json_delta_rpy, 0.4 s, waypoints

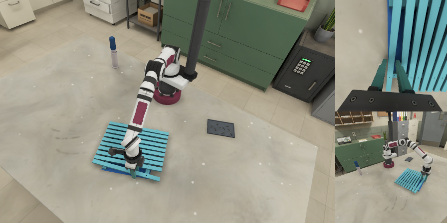R 507 164 22, -1 3 -100, -95 -32 0, 26. Camera 809 435 902, -59 -30 -75, -54 84 9

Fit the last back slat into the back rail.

{"arm": {"position": {"x": 2.5, "y": 1.7, "z": 17.3}, "rotation": {"roll": 0.1, "pitch": -0.1, "yaw": 0.5}}}
